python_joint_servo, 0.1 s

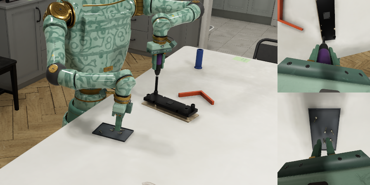R joints 58 30 -50 82 99 -129 -136, 533 -241 37, -7 -5 -100, -62 78 0, 16. L joints 102 33 -94 120 123 -105 108, 402 103 183, 0 0 -100, -20 -98 0, 30. Torso joints 280. Base. Camera 1615 -1150 851, -66 62 -42, 67 74 5
right.servo_j([1.009, 0.532, -0.878, 1.430, 1.721, -2.249, -2.374])
right.gripper.move(0.016)
left.servo_j([1.779, 0.582, -1.636, 2.101, 2.153, -1.837, 1.891])
left.gripper.move(0.030)
torso.move(0.280)
base.move(0.000, 0.000, 0.000)

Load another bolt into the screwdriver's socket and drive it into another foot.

right.servo_j([1.010, 0.531, -0.879, 1.427, 1.722, -2.250, -2.374])
left.servo_j([1.771, 0.583, -1.637, 2.100, 2.145, -1.834, 1.887])
left.gripper.move(0.000)
